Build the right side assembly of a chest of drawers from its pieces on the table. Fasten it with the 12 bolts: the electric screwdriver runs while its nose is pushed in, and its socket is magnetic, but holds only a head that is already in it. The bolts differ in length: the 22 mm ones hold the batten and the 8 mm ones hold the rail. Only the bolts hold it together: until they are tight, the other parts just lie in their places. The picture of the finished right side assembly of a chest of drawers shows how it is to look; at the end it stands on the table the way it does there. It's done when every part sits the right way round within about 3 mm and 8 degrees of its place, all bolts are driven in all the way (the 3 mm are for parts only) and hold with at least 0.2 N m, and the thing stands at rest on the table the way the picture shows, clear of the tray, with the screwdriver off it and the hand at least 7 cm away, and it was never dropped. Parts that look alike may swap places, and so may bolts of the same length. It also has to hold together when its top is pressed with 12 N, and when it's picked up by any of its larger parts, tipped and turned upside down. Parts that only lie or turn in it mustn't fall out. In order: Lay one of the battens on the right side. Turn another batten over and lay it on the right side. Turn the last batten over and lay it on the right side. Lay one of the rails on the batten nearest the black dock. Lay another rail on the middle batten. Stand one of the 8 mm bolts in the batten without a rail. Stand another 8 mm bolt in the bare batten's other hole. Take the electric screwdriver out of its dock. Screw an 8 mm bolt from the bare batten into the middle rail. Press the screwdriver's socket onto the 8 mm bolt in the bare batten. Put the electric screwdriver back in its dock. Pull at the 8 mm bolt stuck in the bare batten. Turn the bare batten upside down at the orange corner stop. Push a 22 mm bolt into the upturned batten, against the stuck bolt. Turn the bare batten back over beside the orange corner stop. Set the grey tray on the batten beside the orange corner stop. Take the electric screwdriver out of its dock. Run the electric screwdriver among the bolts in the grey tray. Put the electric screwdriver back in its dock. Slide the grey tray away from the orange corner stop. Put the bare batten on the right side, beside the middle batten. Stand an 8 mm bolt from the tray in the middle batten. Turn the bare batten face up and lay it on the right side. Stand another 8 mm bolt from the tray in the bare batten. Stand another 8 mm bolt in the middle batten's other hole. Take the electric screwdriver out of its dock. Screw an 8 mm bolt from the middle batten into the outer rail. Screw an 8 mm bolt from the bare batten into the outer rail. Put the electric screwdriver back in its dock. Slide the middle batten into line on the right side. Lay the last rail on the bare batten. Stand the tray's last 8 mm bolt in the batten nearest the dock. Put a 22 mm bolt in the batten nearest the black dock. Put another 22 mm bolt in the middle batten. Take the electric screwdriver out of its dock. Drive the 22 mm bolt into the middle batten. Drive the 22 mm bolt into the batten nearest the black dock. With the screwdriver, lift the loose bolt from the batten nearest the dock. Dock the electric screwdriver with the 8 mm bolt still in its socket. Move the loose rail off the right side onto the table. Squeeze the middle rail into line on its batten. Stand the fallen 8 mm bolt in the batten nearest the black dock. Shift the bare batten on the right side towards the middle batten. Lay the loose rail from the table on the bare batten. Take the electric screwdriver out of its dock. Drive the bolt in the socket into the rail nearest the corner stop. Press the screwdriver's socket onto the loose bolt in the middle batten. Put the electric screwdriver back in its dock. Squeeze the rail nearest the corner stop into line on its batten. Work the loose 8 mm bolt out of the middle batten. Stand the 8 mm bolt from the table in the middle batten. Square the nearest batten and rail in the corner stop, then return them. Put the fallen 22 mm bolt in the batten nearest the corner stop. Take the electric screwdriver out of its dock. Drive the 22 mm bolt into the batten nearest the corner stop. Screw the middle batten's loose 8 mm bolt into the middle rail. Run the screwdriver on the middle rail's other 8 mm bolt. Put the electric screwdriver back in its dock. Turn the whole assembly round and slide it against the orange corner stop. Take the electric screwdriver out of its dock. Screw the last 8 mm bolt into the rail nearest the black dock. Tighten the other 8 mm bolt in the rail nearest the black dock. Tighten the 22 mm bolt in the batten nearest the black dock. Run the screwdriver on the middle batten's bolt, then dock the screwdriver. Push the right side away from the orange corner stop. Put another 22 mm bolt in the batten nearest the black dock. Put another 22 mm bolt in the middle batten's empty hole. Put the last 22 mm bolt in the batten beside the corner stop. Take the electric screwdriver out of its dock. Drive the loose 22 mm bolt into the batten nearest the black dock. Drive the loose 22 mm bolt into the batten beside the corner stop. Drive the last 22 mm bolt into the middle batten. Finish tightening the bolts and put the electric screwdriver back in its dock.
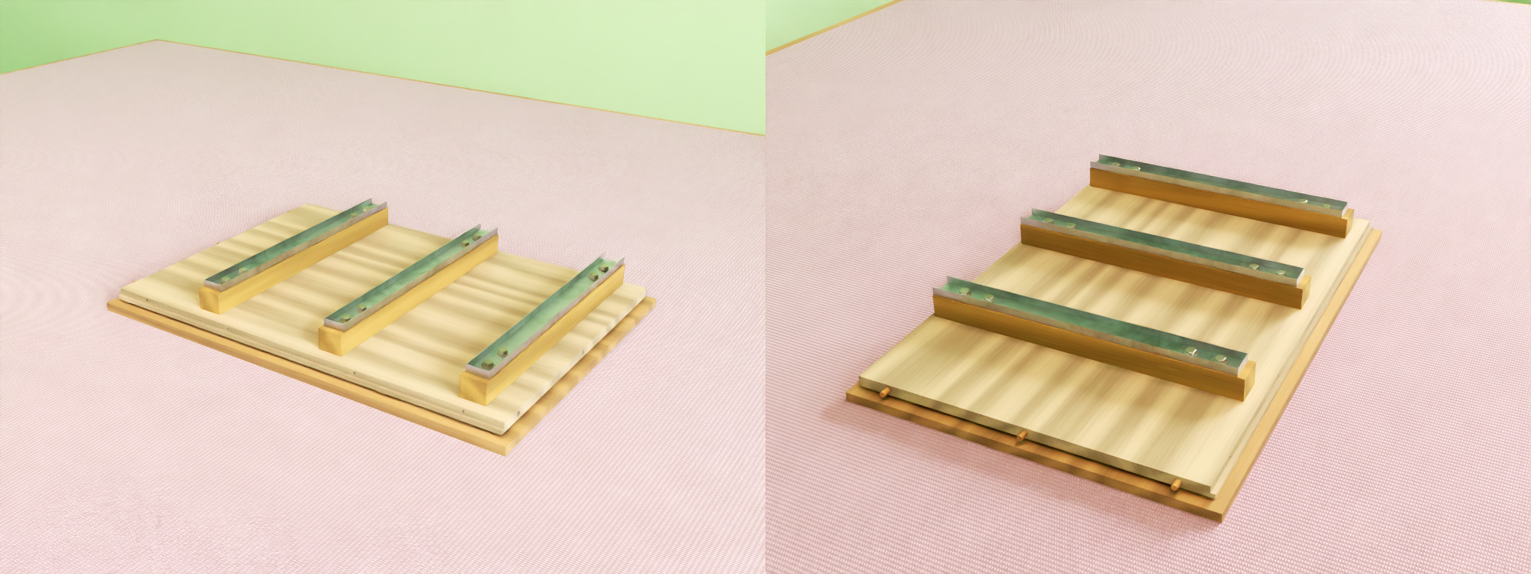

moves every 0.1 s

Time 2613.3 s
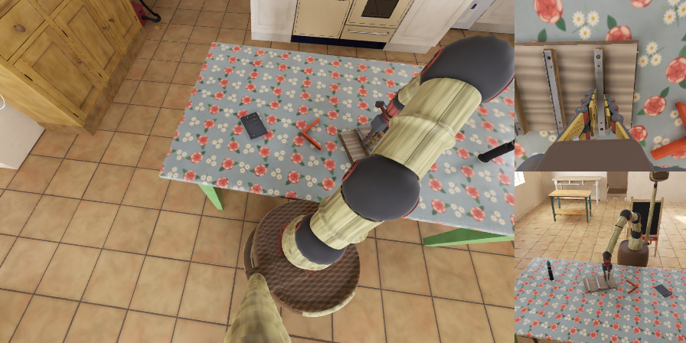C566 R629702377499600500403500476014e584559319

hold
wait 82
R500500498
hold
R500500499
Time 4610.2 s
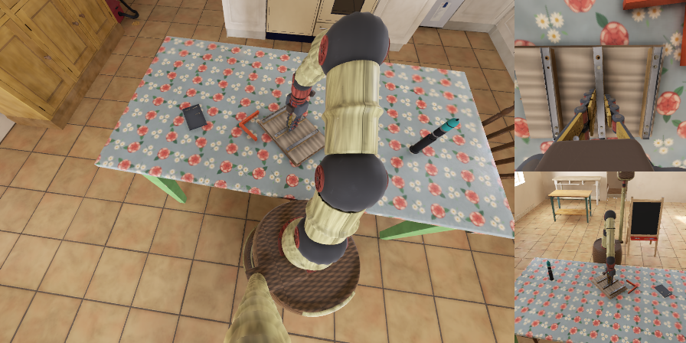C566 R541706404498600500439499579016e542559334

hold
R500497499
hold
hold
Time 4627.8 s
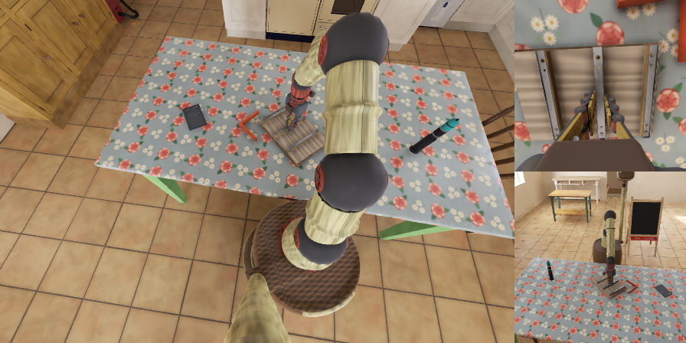C566 R541706404498600500443499582016e542559334

hold
hold
hold
hold
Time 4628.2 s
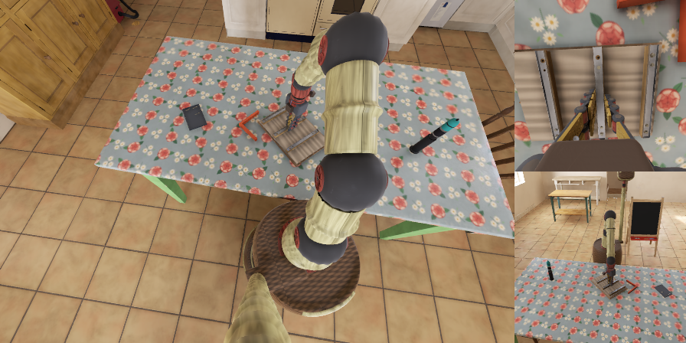C566 R541706404498600500443499582016e542559334

hold
R499498499501500499500
hold
R499499499501500499500
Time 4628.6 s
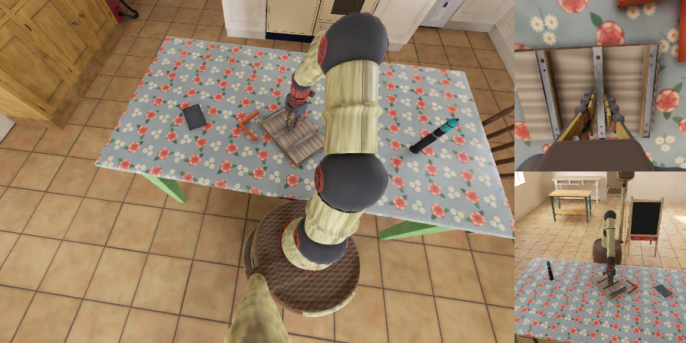C566 R541706404498600500443499582016e542559334

hold
R499500499501500498500
hold
hold
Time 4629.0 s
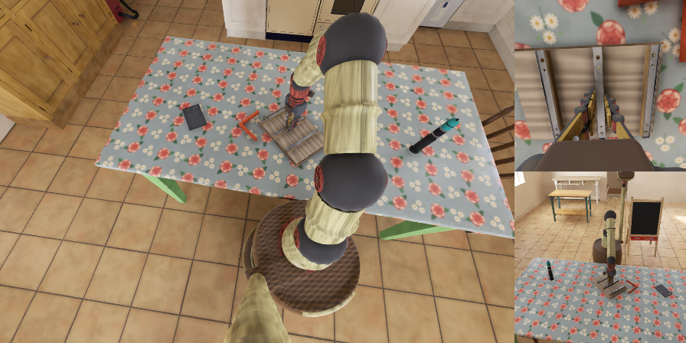C566 R541706404500600500442500582016e541559334

hold
hold
hold
hold
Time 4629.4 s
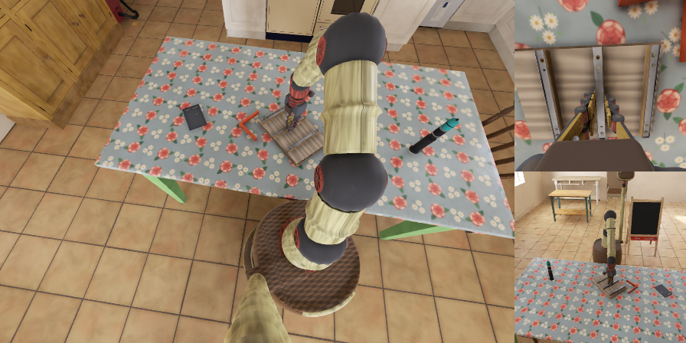C566 R541706405500600500442500582016e541559334

hold
hold
hold
hold
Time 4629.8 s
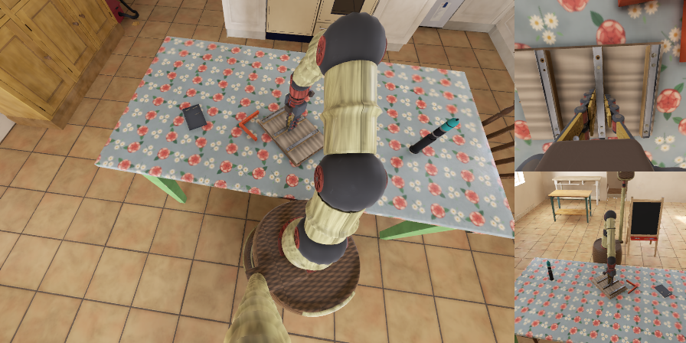C566 R541706405500600500442500582016e541559334

hold
hold
hold
hold
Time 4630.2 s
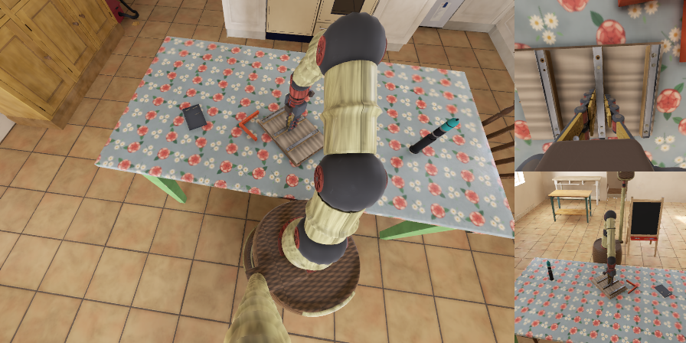C566 R541706405500600500442500582016e541559334

hold
hold
hold
hold
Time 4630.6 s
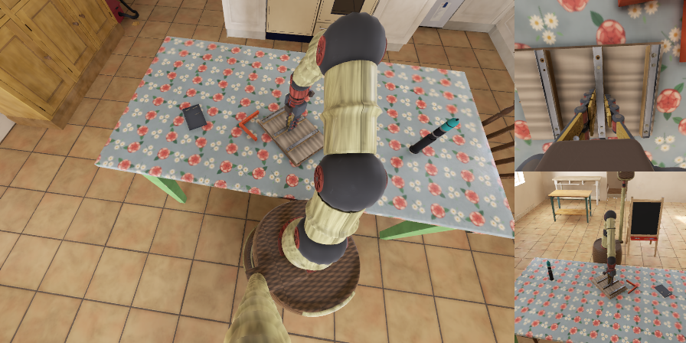C566 R541706405500600500442500582016e541559334

hold
hold
hold
hold
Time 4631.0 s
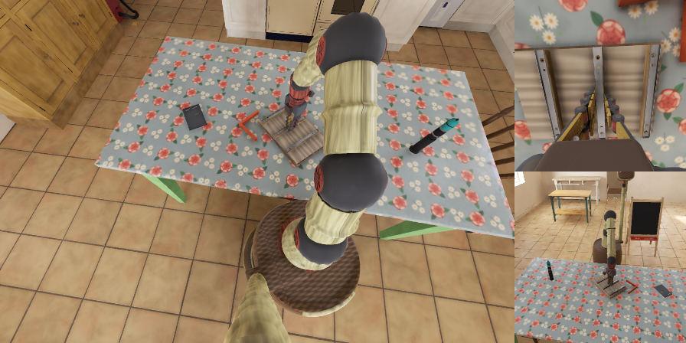C566 R541706405500600500442500582016e541559334

hold
hold
hold
hold
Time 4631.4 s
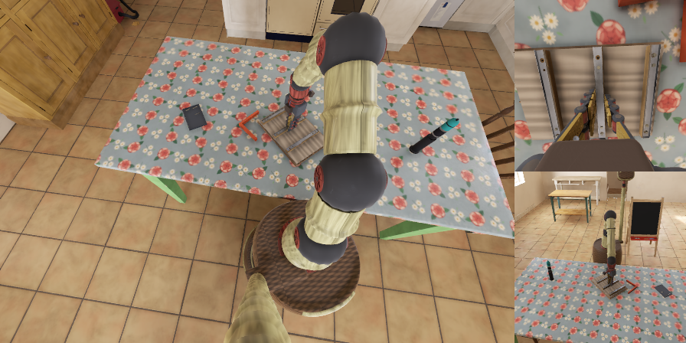C566 R541706405500600501442500582016e541559334

hold
hold
hold
hold
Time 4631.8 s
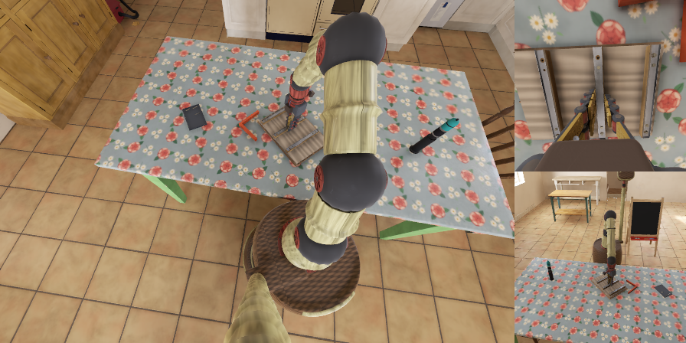C566 R541706405500600501442500582016e541559334

hold
hold
R499500500
hold
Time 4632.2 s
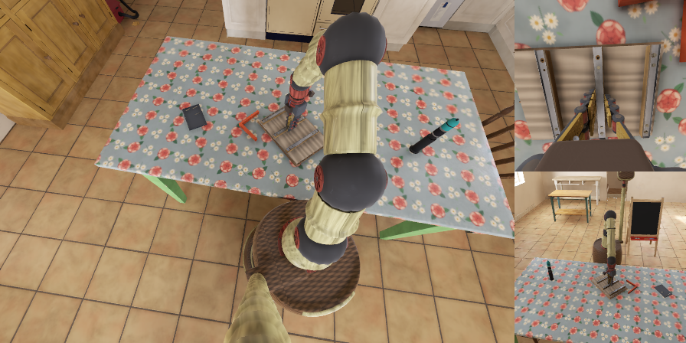C566 R541706405500600500442500582016e541559334

hold
hold
hold
hold
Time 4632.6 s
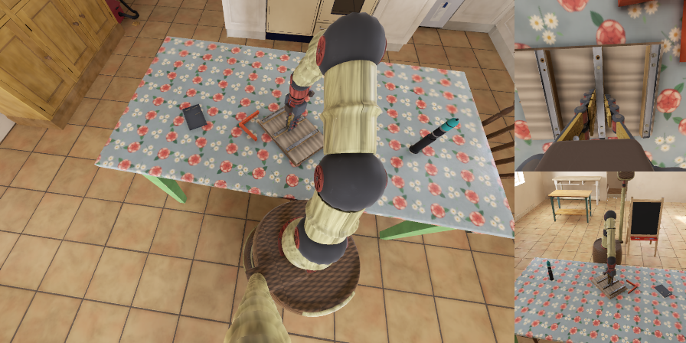C566 R541706405500600500442500582016e541560334

hold
hold
hold
hold
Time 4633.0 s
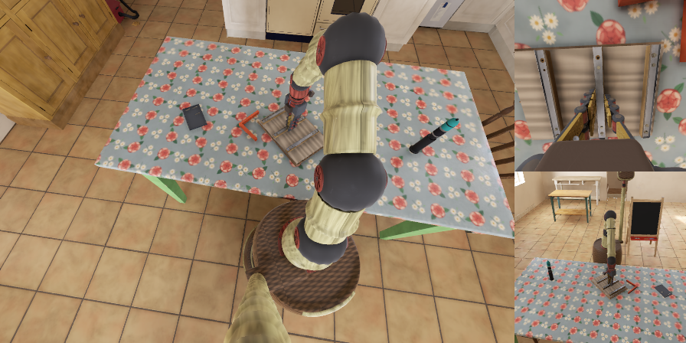C566 R541706405500600500442500582016e541560334

hold
hold
hold
hold
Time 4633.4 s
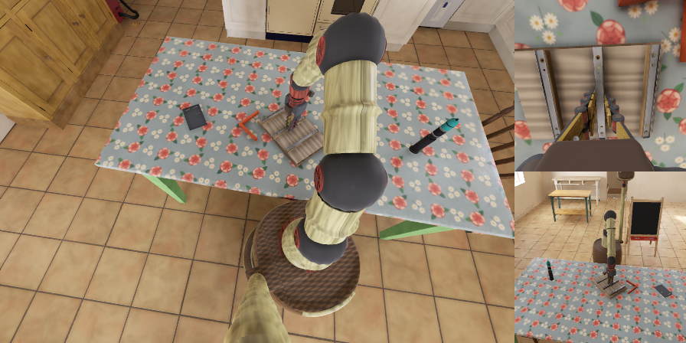C566 R541706405500600500442500582016e541560334

hold
hold
hold
hold
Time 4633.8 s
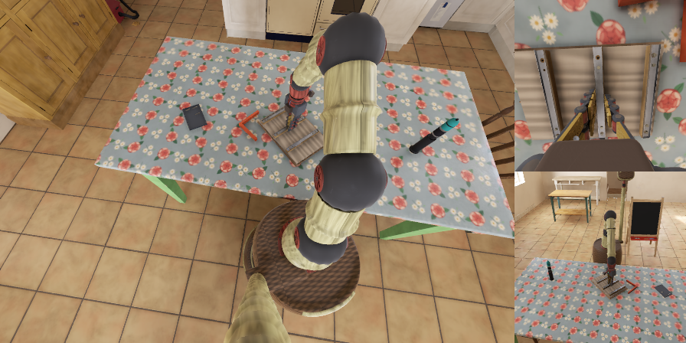C566 R541706405500600500442500582016e541560334

hold
hold
hold
hold
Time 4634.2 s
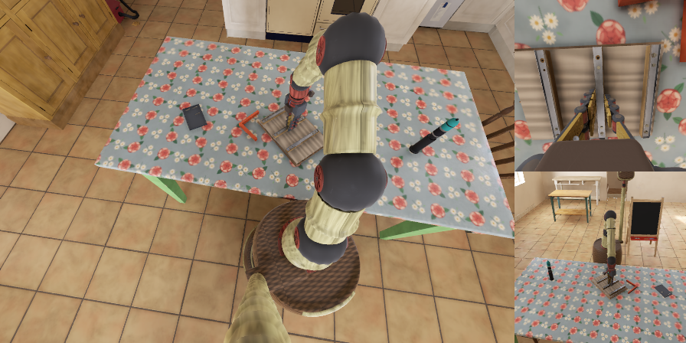C566 R541706405500600500442500582016e541560334

hold
hold
hold
hold
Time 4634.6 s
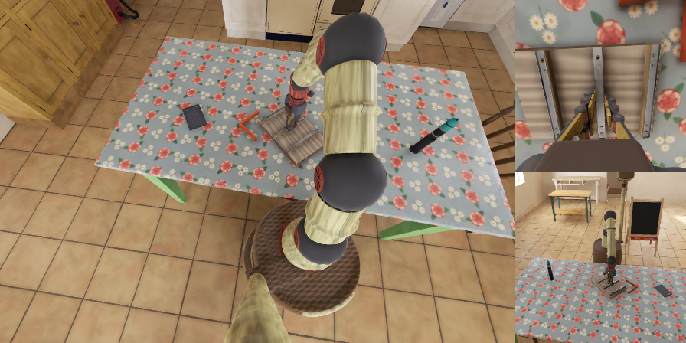C566 R541706405500600500442500582016e541560334

hold
R499501500
hold
hold
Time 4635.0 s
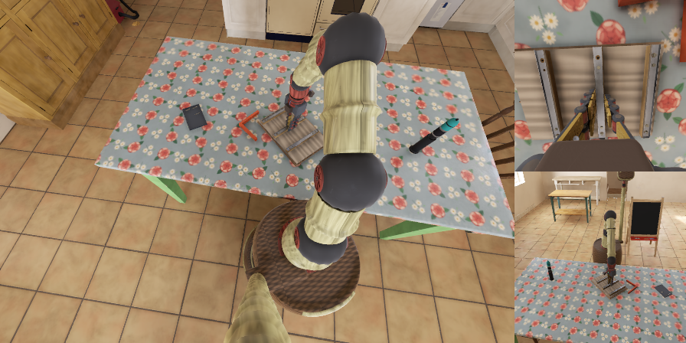C566 R541706405500600500442500582016e541560334

hold
hold
hold
hold
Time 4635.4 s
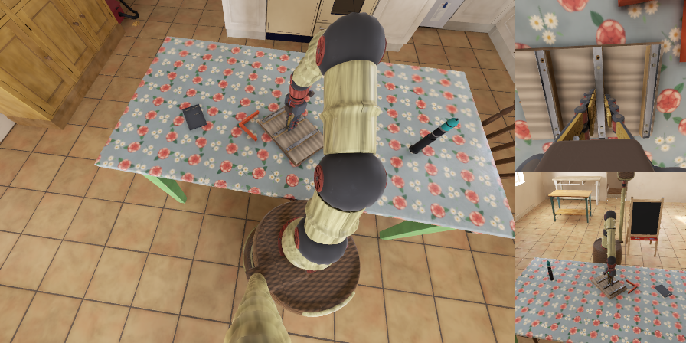C566 R541706405500600500442500582016e541560335

hold
hold
hold
hold
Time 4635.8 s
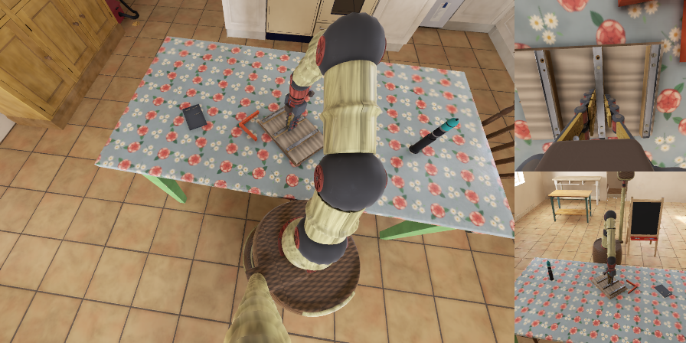C566 R541706405500600500442500582016e541560335

hold
hold
hold
hold
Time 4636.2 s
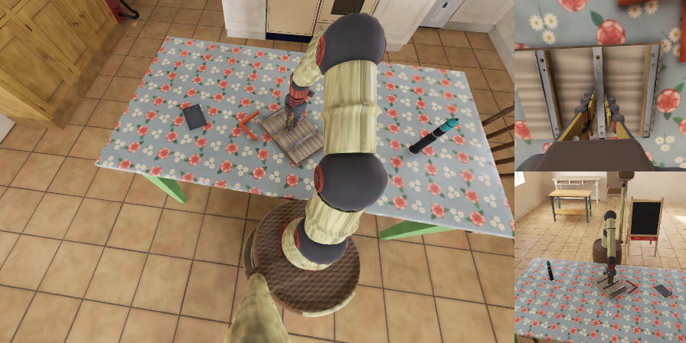C566 R541706405500600500442500582016e541560335

hold
hold
hold
hold
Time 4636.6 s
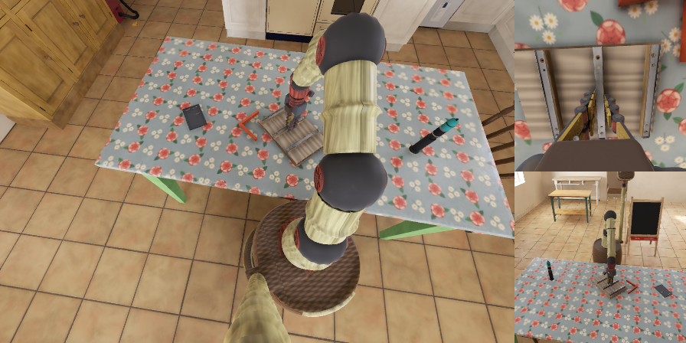C566 R541706405500600500442500582016e541560335

hold
hold
hold
hold
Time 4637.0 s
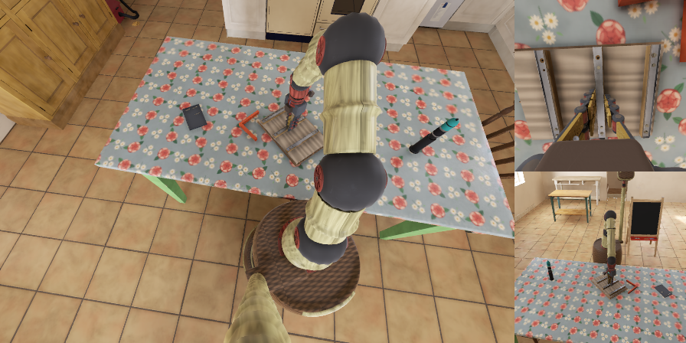C566 R541706405500600500442500582016e541560334

hold
hold
hold
hold
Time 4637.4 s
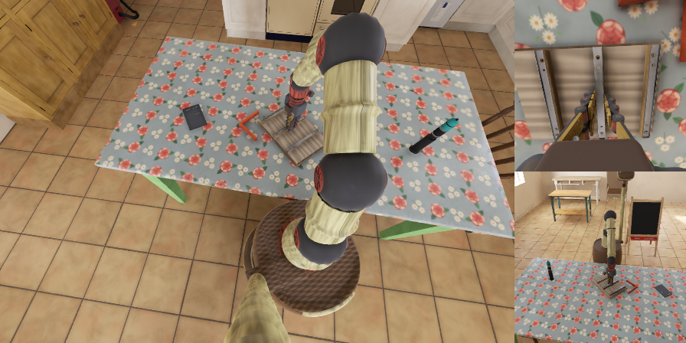C566 R541706405500600500442500582016e541560335

hold
hold
hold
hold
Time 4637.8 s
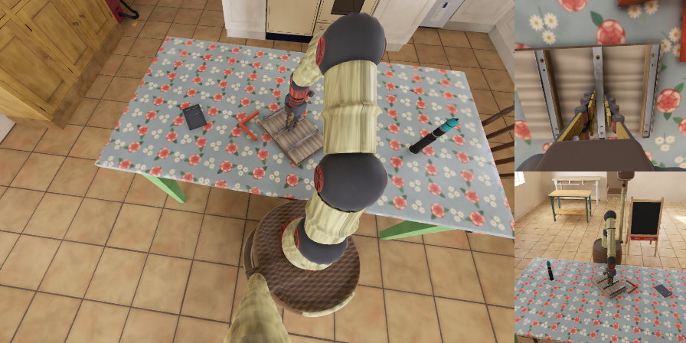C566 R541706405500600500442500582016e541560335

hold
hold
hold
hold
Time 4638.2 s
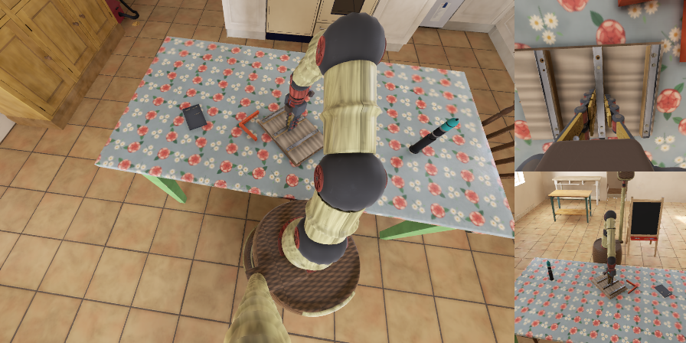C566 R541706405500600500442500582016e541560335

hold
hold
hold
hold
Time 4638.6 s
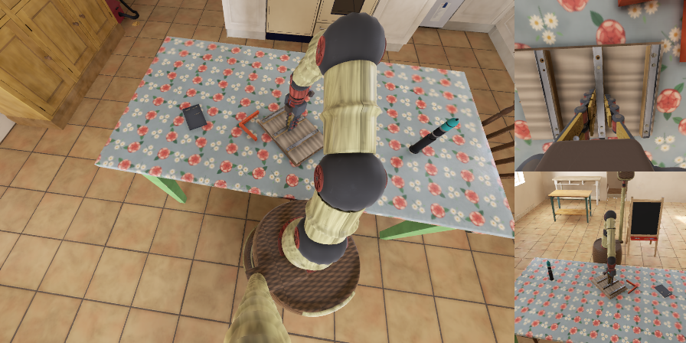C566 R541706405500600500442500582016e541560334

hold
hold
hold
hold
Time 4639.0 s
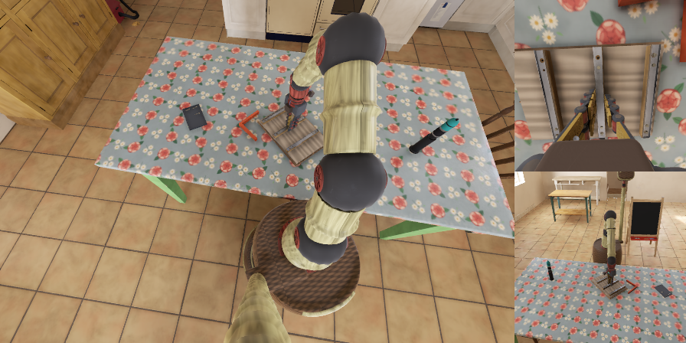C566 R541706405500600500442500582016e541560334

hold
hold
hold
hold
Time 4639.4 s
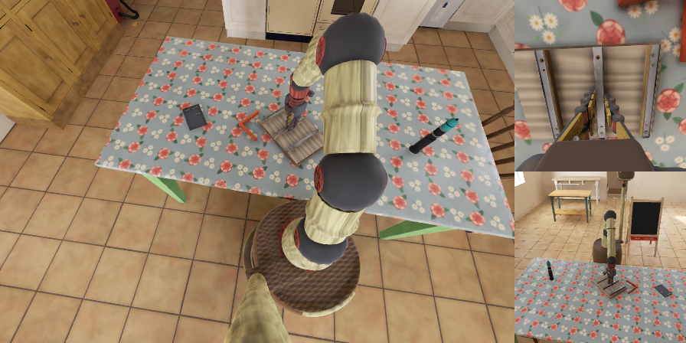C566 R541706405500600500442500582016e541560334

hold
hold
hold
hold
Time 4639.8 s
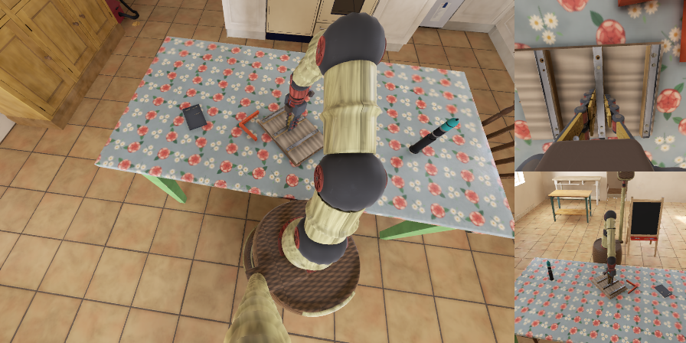C566 R541706405500600500442500582016e541560334

hold
hold
hold
hold
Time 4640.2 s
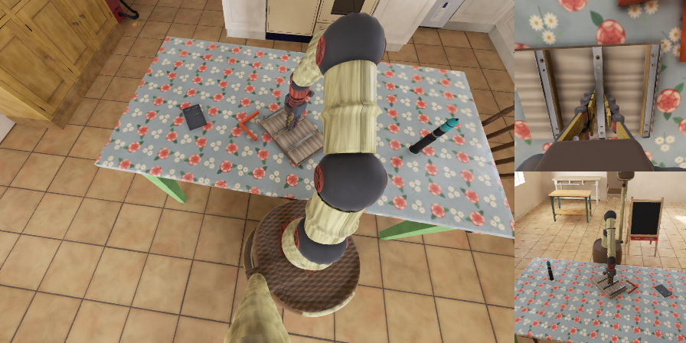C566 R541706405500600500442500582016e541560334

hold
hold
hold
hold
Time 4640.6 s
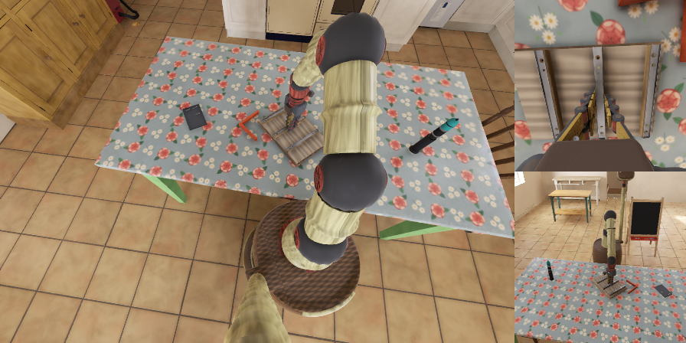C566 R541706405500600500442500582016e541560334

hold
hold
hold
hold
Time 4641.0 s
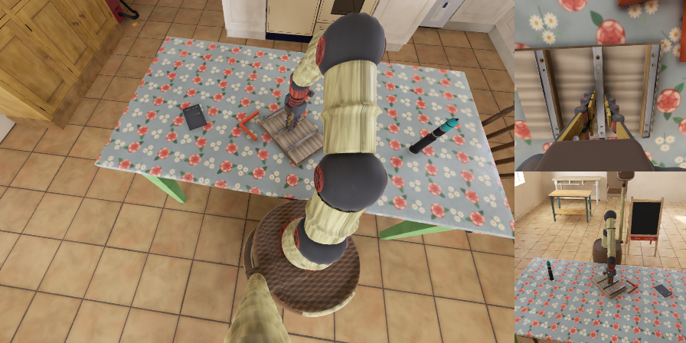C566 R541706405500600500442500582016e541560334

hold
hold
hold
hold
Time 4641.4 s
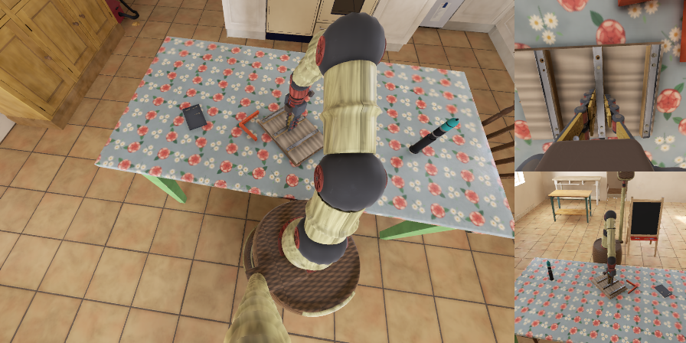C566 R541706405500600500442500582016e541560334

hold
hold
hold
hold
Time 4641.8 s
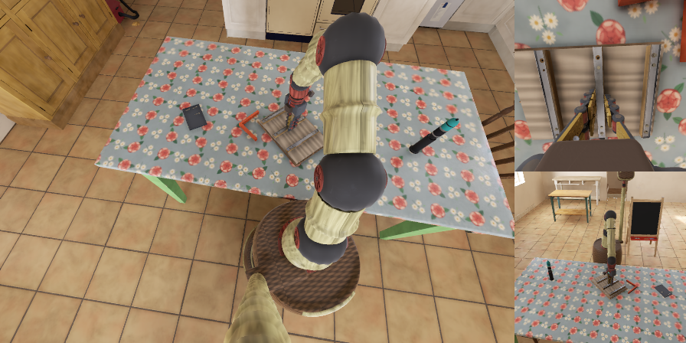C566 R541706405500600500442500582016e541560334

hold
hold
hold
hold
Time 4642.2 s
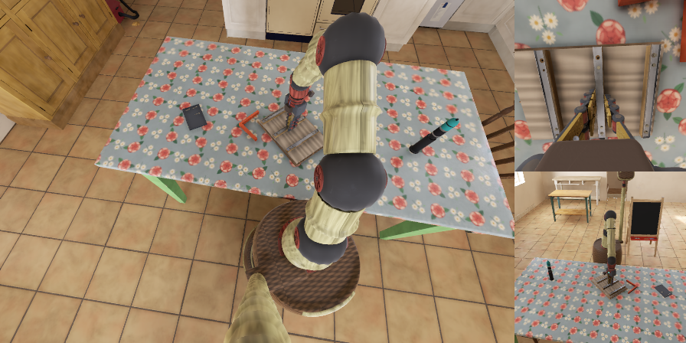C566 R541706405500600501442500582016e541560334

hold
hold
hold
hold
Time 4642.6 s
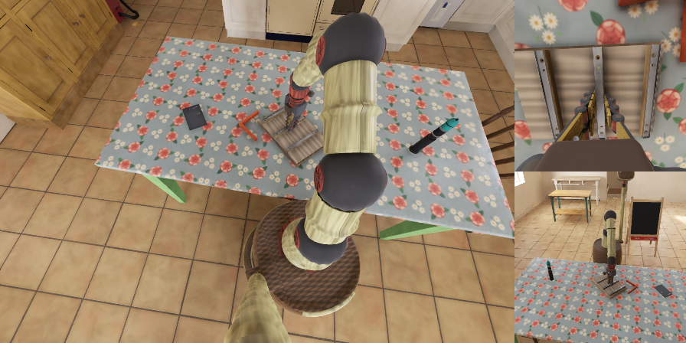C566 R541706405500600500442500582016e541560334

hold
hold
hold
hold
